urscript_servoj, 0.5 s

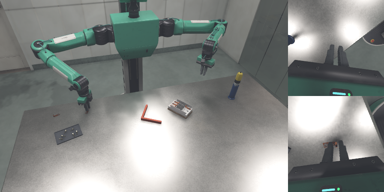R joints 84 80 -104 120 -102 73 -22, 436 -417 18, 0 1 -100, -90 44 0, 16. L joints 84 81 -82 125 90 -92 -11, 434 400 153, 0 0 -100, -81 -58 0, 11. Torso joints 556. Base. Camera 1457 -287 943, -74 19 -65, 25 97 -1
servoj([1.4577, 1.3925, -1.8191, 2.0949, -1.7725, 1.2657, -0.3860]) # right
rq_move(219) # right
servoj([1.4660, 1.4152, -1.4371, 2.1815, 1.5752, -1.6046, -0.1875]) # left
rq_move(230) # left
set_torso([0.556])
set_base([0.000, 0.000, 0.0000])

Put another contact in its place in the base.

servoj([1.4563, 1.3926, -1.8193, 2.0961, -1.7732, 1.2651, -0.3933]) # right
rq_move(230) # right
set_base([0.000, 0.000, -0.0001])
